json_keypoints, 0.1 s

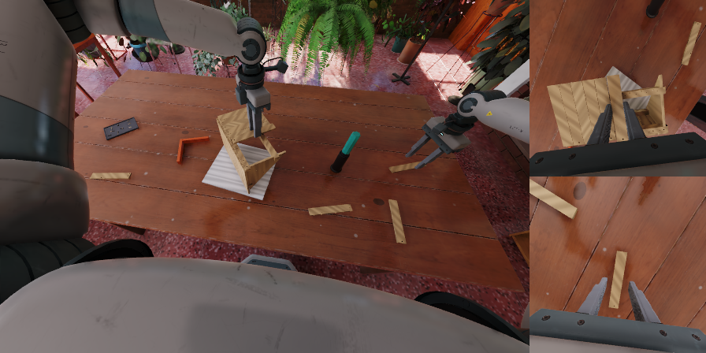R 647 -528 53, -1 0 -100, 94 35 -1, 50. L 572 110 196, 0 0 -100, -81 -58 0, 26. Base. Camera 124 9 629, 52 8 -85, 15 -99 0
{"right": {"points": [648.2, -528.7, 173.0, 614.5, -540.7, 53.2, 680.1, -516.3, 52.7]}, "left": {"points": [572.4, 110.9, 316.0, 553.6, 97.0, 196.1, 590.9, 123.6, 195.9]}, "base": [0.0, 0.0, 0.000]}

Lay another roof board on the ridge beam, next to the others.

{"right": {"points": [647.8, -528.6, 162.3, 614.6, -540.8, 42.4, 680.2, -516.4, 42.2]}, "left": {"points": [572.2, 110.9, 316.2, 563.9, 104.5, 196.2, 580.3, 116.2, 196.2]}, "base": [-0.1, 0.0, 0.000]}
